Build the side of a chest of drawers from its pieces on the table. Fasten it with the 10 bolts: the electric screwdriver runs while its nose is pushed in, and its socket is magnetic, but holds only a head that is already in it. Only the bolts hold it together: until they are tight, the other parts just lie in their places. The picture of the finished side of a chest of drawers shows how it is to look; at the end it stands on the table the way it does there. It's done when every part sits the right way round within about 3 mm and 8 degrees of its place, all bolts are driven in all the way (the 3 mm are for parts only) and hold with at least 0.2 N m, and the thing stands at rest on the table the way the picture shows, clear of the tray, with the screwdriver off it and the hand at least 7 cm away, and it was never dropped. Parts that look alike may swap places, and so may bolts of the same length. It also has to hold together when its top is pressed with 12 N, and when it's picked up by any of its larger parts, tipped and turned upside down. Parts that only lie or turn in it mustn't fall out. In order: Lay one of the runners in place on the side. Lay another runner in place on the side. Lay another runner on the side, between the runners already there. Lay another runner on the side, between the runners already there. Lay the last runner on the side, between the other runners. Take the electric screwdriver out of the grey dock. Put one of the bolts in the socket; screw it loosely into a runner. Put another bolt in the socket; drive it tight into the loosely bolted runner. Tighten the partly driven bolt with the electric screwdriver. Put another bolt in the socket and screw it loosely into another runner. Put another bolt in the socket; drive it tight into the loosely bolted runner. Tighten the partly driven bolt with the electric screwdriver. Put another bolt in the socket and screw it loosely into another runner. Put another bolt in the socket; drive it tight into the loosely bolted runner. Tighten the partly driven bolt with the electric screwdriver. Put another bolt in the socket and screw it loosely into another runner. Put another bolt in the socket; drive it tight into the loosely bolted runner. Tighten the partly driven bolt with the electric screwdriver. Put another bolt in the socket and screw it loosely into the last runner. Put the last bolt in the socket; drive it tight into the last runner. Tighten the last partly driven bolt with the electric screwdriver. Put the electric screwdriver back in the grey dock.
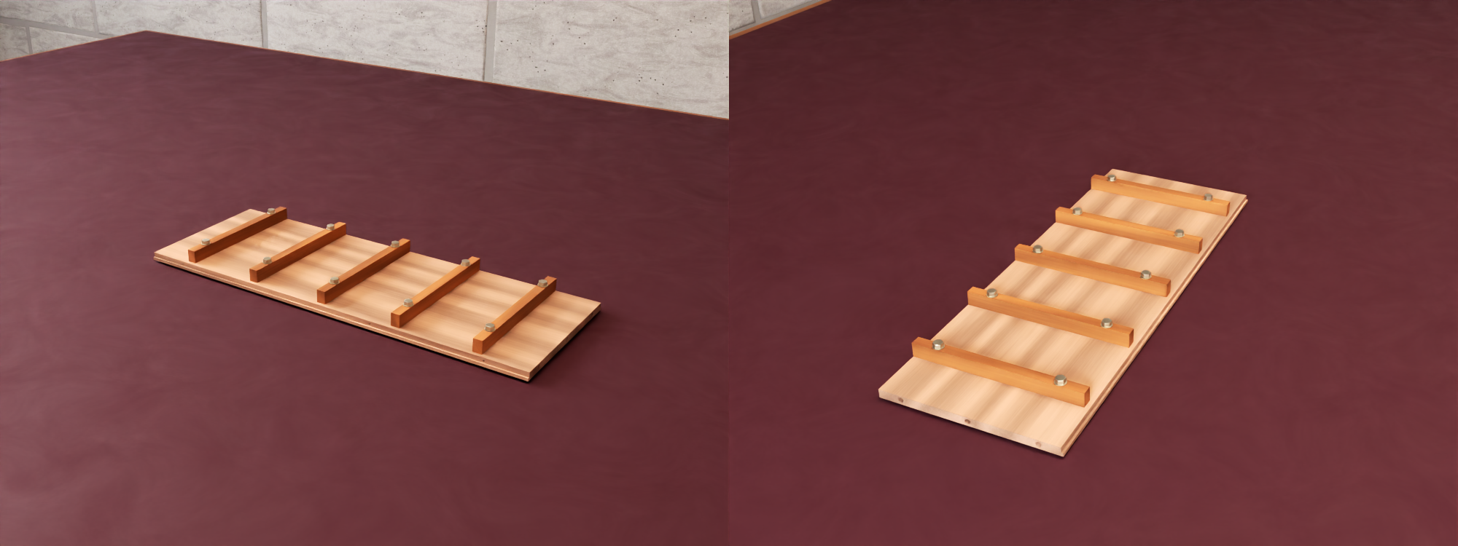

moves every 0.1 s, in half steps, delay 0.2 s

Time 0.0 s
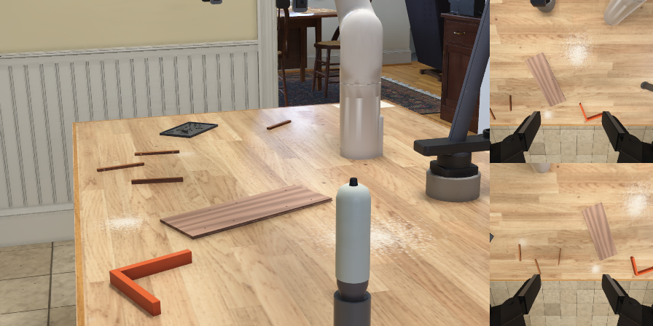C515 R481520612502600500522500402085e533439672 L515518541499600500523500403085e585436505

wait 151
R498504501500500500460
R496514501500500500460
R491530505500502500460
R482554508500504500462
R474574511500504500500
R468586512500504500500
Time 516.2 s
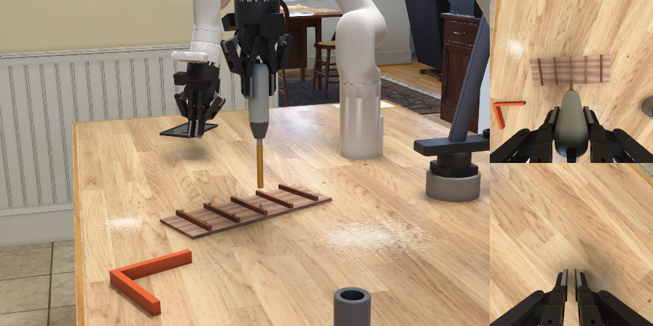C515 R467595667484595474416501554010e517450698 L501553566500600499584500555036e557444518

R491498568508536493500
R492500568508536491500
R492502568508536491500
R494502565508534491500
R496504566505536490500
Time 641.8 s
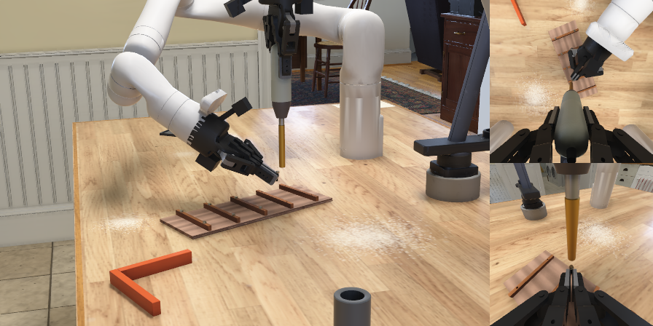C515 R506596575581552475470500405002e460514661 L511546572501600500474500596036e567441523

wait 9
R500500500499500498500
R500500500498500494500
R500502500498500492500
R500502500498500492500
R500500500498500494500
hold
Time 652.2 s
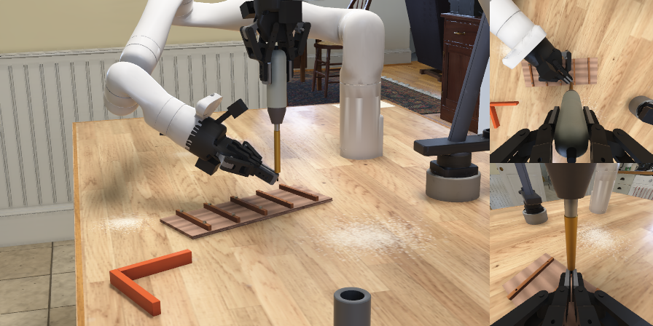C515 R506596575584547474470500405002e458519662 L509548574500600499584500555036e560443519

hold
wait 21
R500502500500500500504
hold
hold
hold
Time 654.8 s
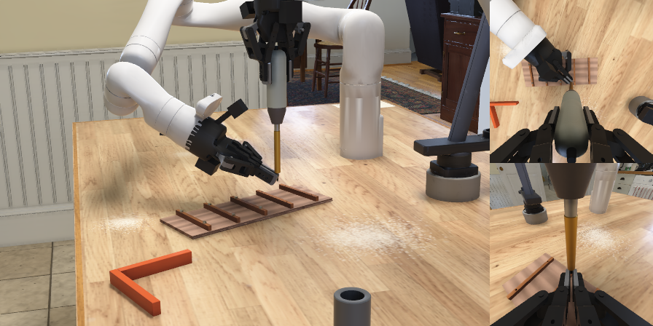C515 R506596575584547473470500405011e458519662 L509548574500600499584500555036e560443519

hold
hold
R498500501
R492502502 L500494500
R487506504501500504500 L500492500
R485512505504500511500
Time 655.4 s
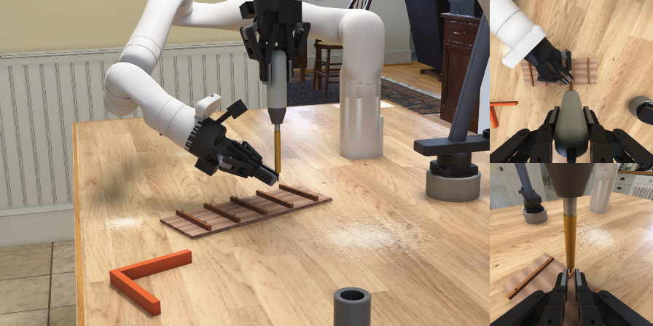C515 R505596575584547474470500405010e458519662 L509548574500600499584500555036e560443519

R488516502506500519500
R494522502509500527500
R497526499509500529500 L502498499
R497526499507500521500 L506502498
R498526501504500511500 L510506499
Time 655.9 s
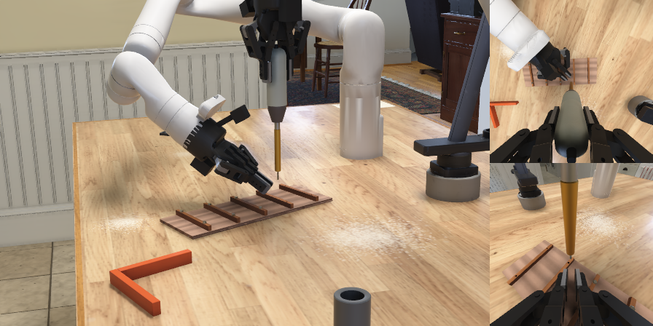C515 R503600576578558476470500405010e460513660 L509548574500600499584500555036e560443519

R498520501 L518514498
R503512501 L521520500
R501510502 L515526499
R500508500 L504524501
R498510501 L500524500
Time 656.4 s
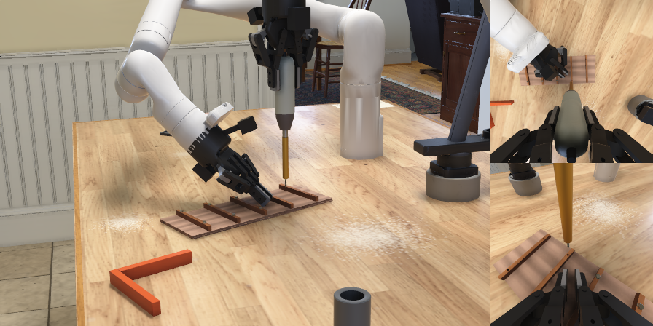C515 R503606576571566478470500404010e461509657 L513552573500600499584500555036e562442519

L498518501
R498512501 L498510501
L499506503
hold
hold
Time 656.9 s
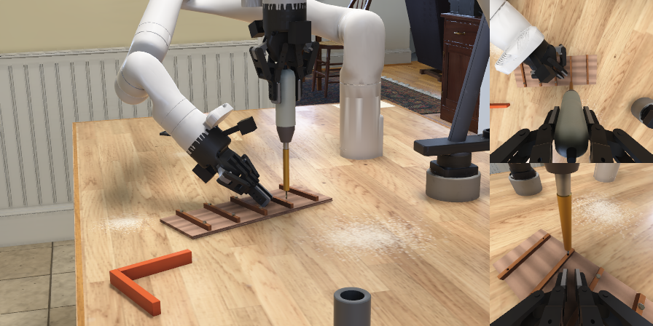C515 R503606576572566478470500404010e461510658 L512557574500600500584500555036e560443520

hold
hold
hold
hold
hold
hold
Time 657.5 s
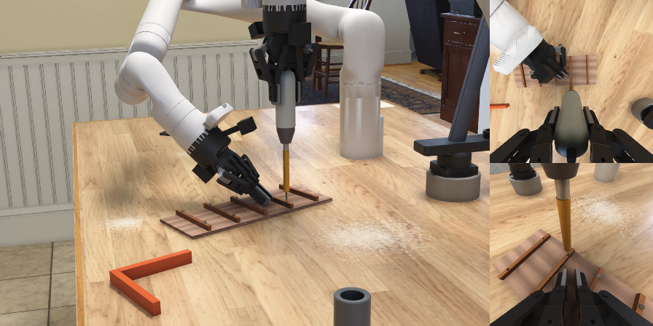C515 R503606576572566478470500404010e461510658 L512557574500600499584500555036e559443520

hold
hold
hold
hold
hold
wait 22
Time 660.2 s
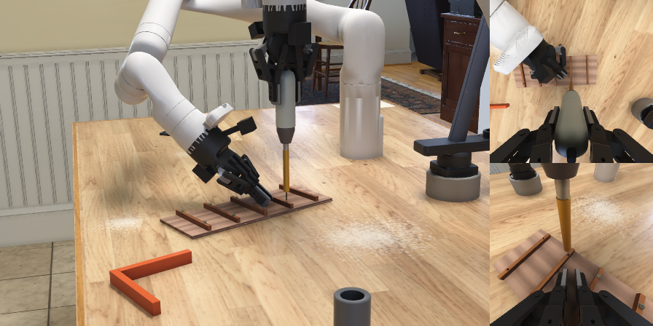C515 R502606576572566478470500404010e461510658 L512557574500600499584500555036e559443520

hold
hold
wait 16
L500500500
hold
L500502500
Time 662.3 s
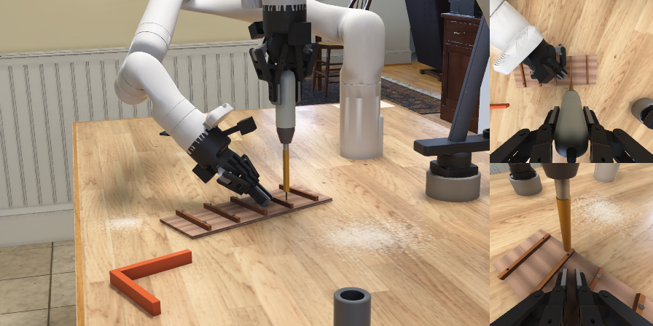C515 R502606576572566478470500404010e461510658 L512557574500600499584500555036e559443520

hold
L500500500
L500500500
hold
L500502500
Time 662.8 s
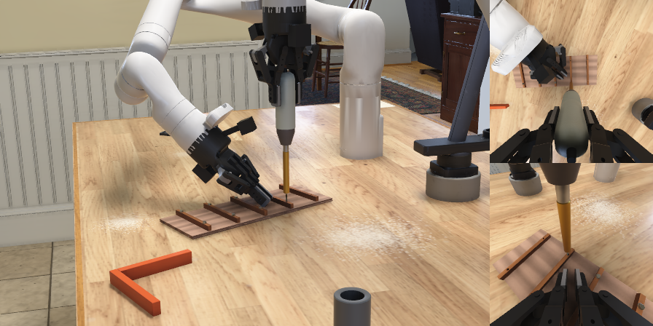C515 R502606576572566478470500404010e461510658 L512558574500600499584500555036e559444520

L500502500
L500502500
hold
hold
hold
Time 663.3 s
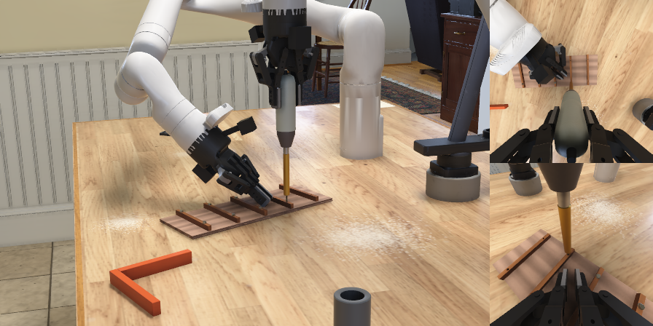C515 R502606576572566478470500404010e461510658 L512559574500600499584500555036e559444521

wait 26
L500500500
L500504500
L500504500
L500504500
L501500502
L501500502
L500500500
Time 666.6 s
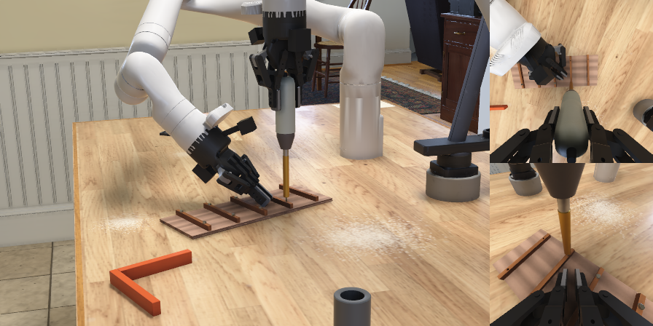C515 R502606576572566478470500404010e461510658 L512560574500600500584500555036e558444521

L499500498
L501500496
hold
L504500501
L503500503
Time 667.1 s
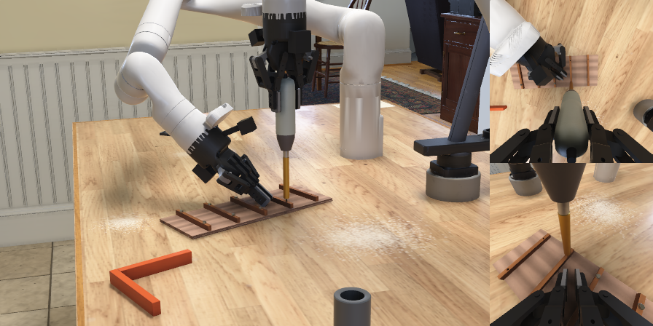C515 R502606576572566478470500404010e461510658 L512561574500600500584500555036e558444521

L499500503
L496500501
L497500499
L499500496
L503500495
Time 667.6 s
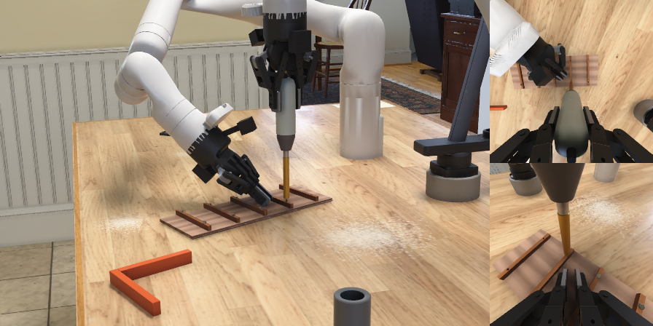C515 R502606576572566478470500404010e461510658 L513561574500600499584500555036e558444521

L503498497
L502498499
L499500503
hold
hold
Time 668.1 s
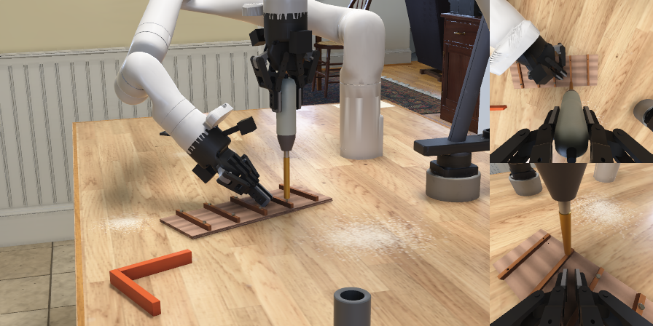C515 R502606576572566478470500404010e461510658 L513561574500600500584500555036e559444521

hold
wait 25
L502502499
L501504497
L503508497
hold
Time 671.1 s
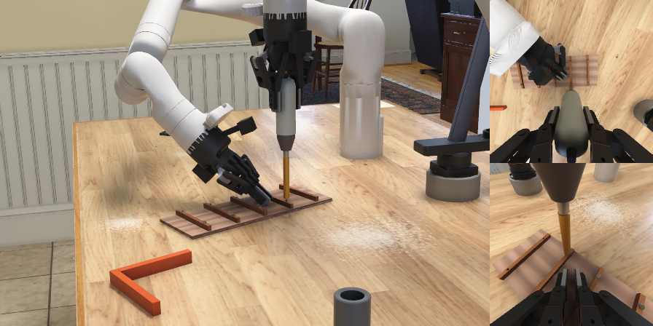C515 R502606576572566478470500404010e461510658 L513561574500600500584500555036e558444521

L501508497
hold
hold
hold
hold
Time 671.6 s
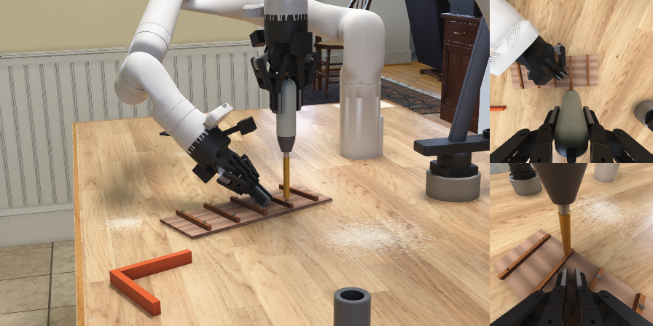C515 R502606576572566478470500404010e461510658 L513561574500600500584500555036e559444521

hold
hold
hold
hold
hold
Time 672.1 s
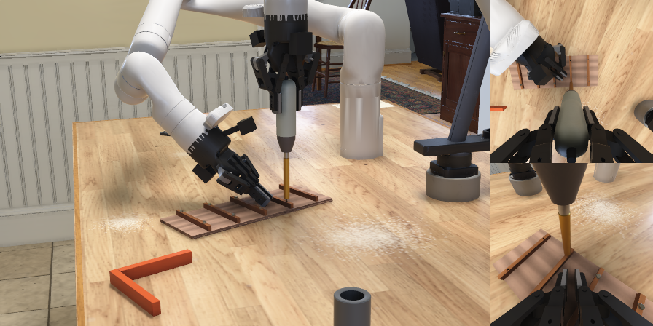C515 R502606576572566478470500404010e461510658 L513561574500600500584500555036e559444521

L502506499
hold
hold
hold
hold
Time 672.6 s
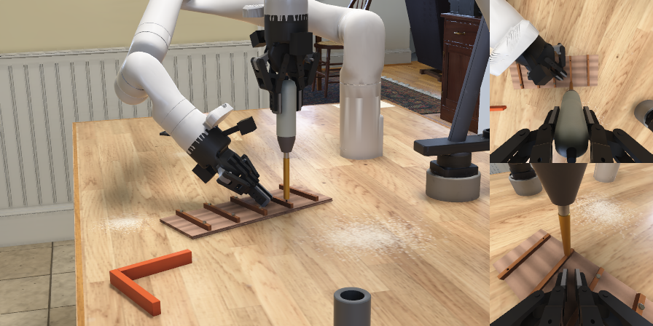C515 R502606576572566478470500404010e461510658 L513561574500600500584500555036e559444521

hold
hold
hold
hold
hold
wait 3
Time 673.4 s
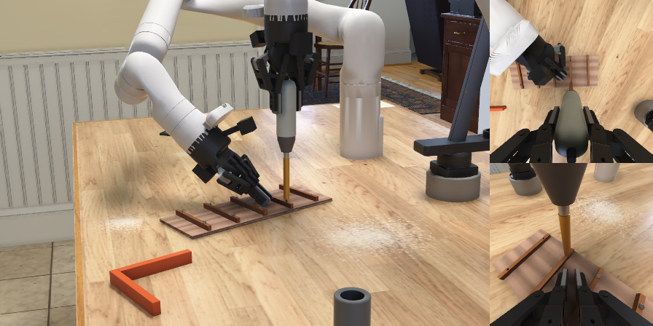C515 R502606576572566478470500404010e461510658 L513562574500600500584500555036e558444521

hold
hold
hold
hold
hold
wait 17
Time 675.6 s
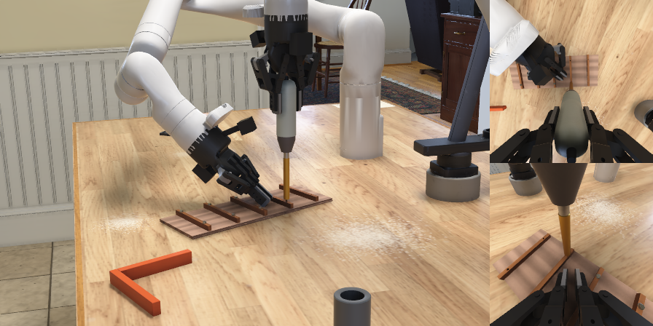C515 R502606576572566478470500404010e461510658 L513562574500600500584500555036e558444521

hold
hold
hold
hold
hold
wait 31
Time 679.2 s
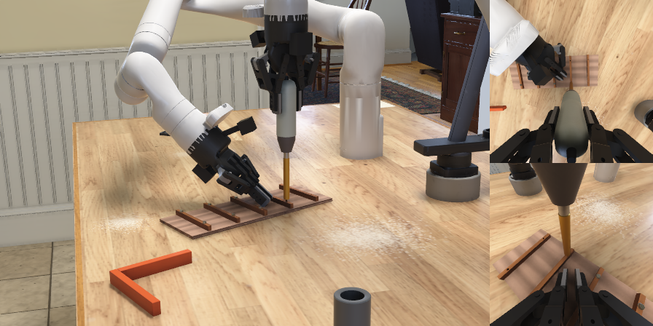C515 R502606576572566478470500404010e461510658 L513562574500600500584500555036e558444521

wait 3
L500502500
L498496501
L498490501
L498482501
L499472503
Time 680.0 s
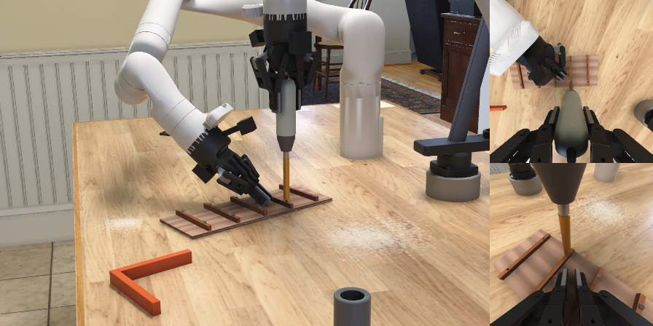C515 R502606576572566478470500404010e461510658 L513561574500600500584500555036e558444521

L499468503
R499506503 L500474500
R499494503 L500476500
R493474504 L498482501
R479446507 L498486501
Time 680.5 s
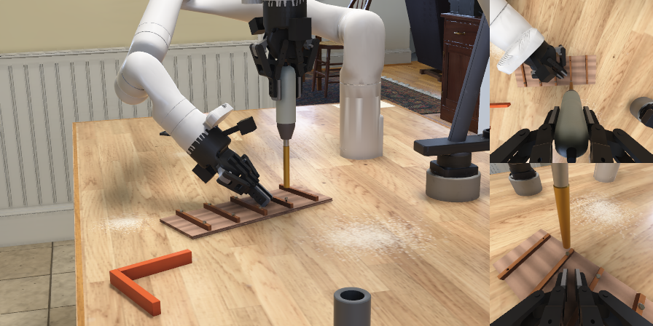C515 R502606576572566478470500405010e461510658 L513555574500600499584500555036e560443520

R463436514501502502500 L500490500
R448446527501506504500
R449466544501514504500 L500496500
R460484559502524506500
R475498571505530509500
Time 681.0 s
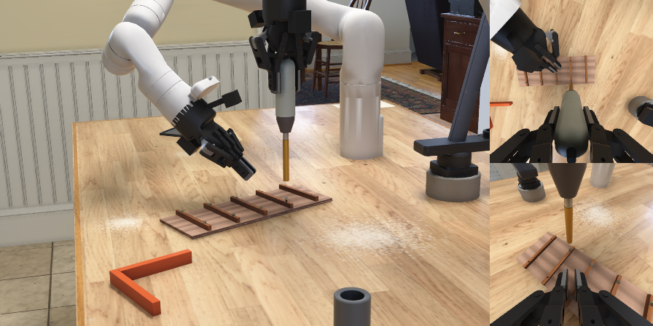C515 R494594580569568476467500406010e464501663 L512553574500600500584500555036e561443519

R482502575506534511500
R483502577506536511500
R484500579508536510500
R484500579509536510500
R482500580509536510500
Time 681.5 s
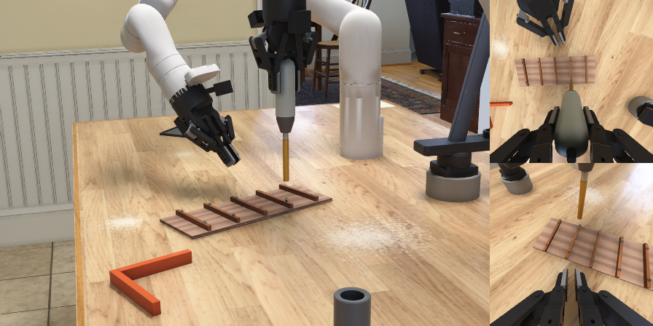C515 R487593600553575461441500420010e472488686 L512553574500600500584500555036e561443519

R482500580509536508500
R484500579509536508500
R484502579509536508500
R483502577511536507500
R483502577513536506500
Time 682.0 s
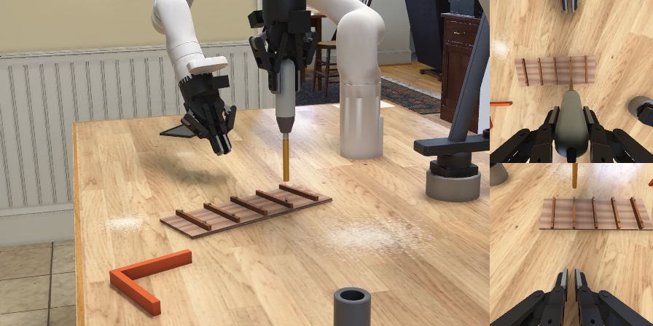C515 R483593619534582453419500441010e489474703 L512553574500600500584500555036e561443519

R484500579513536506500
R482502581512536505500
R484502579511536503500
R484504575511536503500
R487502563511536503500
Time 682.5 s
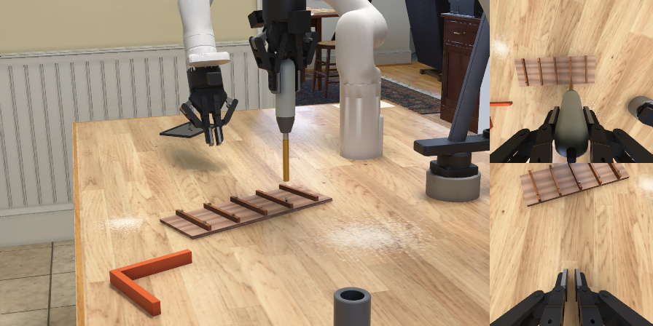C515 R478594643512588455403500475010e505463711 L512553574500600499584500555036e561443519

R490502554509536501500
R493502542508536499500
R491502539506538500500
R492500534506538500500
R493500536506538498500
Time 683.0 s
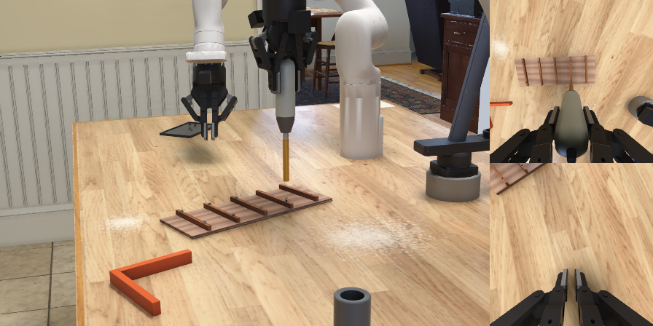C515 R475594658497592461400500509010e516456711 L512553574500600499584500555036e561443519

R493500536506536498500
R493500536506536498500
R495500535506538498500
R493500536506538498500
R493500536506536498500
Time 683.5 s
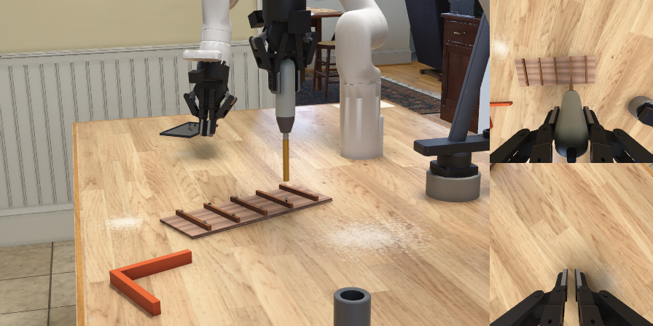C515 R473595667486594469410501544010e521452706 L512553574500600499584500555036e561443519

R494500533505536496500
R493500536505538496500
R493500536505538496500
R493500536505538496500
R491500537505536496500
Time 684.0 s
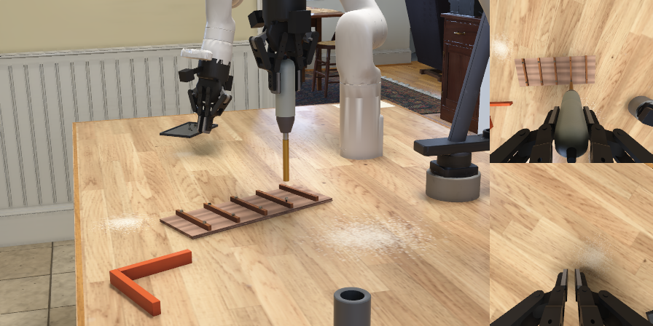C515 R472595677479596479431501572010e523448700 L512553574500600499584500555036e561443519

R493500536504538494500
R492500534504538494500
R492500534503536495500
R493500536503536495500
R495500537503538495500
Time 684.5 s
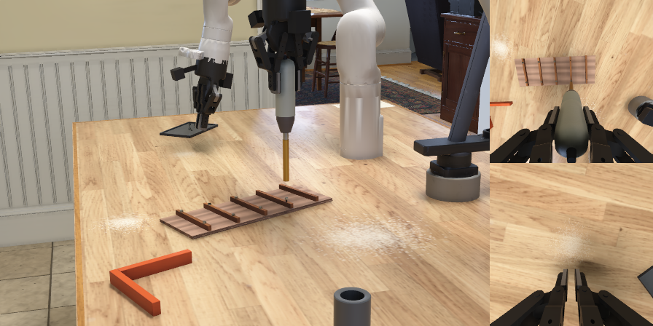C515 R470595686478597489457500590010e521446692 L512553574500600499584500555036e561443519

R495500535503538495500
R495502535502538493500
R494502533502536493500
R493500536502536493500
R495502537500538494500
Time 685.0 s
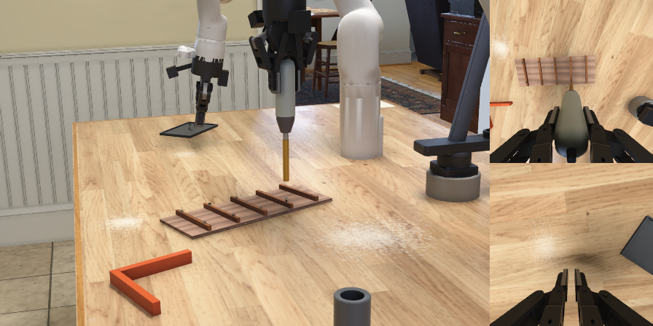C515 R468595696481598498495501600010e517447685 L512553574500600499584500555036e561443519

R495502537500538494500
R495502535500536494500
R492500534501536496500
R495502535498538494500
R495502535498538494500
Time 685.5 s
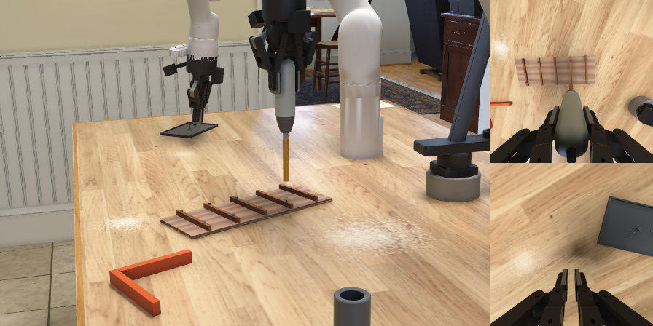C515 R466595706487599504530500596010e511449681 L512553574500600499584500555036e561443519

R493500536498538494500
R494502533496536495500
R495502535496536495500
R495502535497538497500
R494502533497538497500
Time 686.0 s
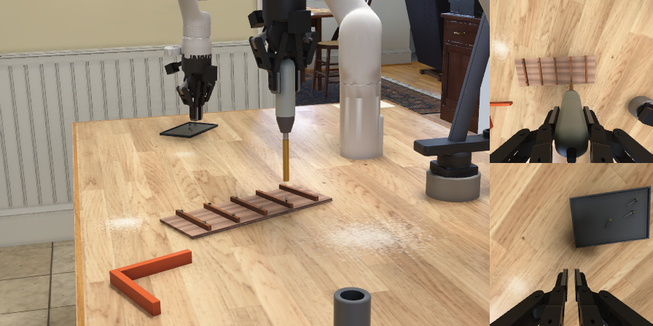C515 R465595714493600504558500581010e505453681 L512553574500600499584500555036e561443519

R495500535496538495500
R493504538496534495500
R491512545497528497500
R492522547497522499500
R491526549498512501500
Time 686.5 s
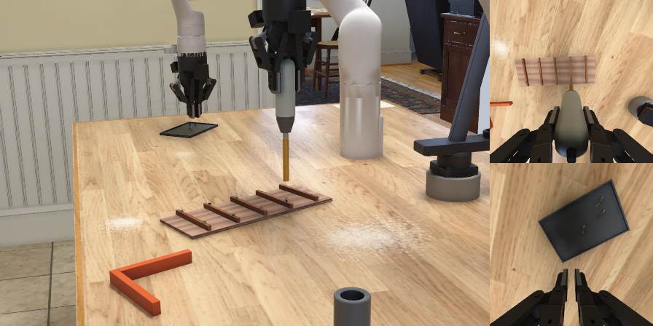C515 R463596725499600502584500554010e498458683 L512553574500600500584500555036e561443519

R491524543
R493518530
R497510516500500500500
R501504508
hold
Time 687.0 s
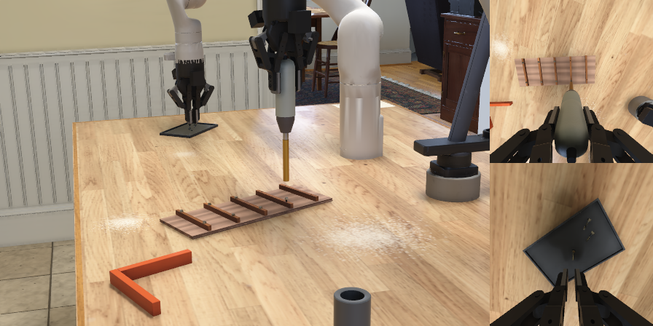C515 R460602735499600501588500548010e492465691 L512553574500600500584500555036e561443519

hold
hold
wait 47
R499502503497500499500
R499502503495502497500
R498506507487502494500
